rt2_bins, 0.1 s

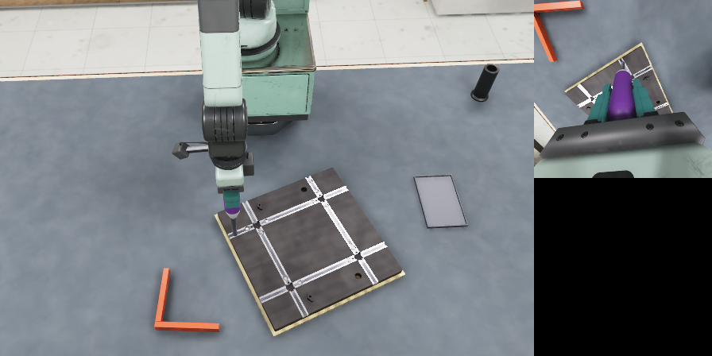R 401 -71 185, 0 0 -100, -100 -4 0, 34. Camera 1001 -31 1071, -58 3 -81, 5 100 0

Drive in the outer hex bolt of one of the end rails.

0 128 128 128 128 128 128 189
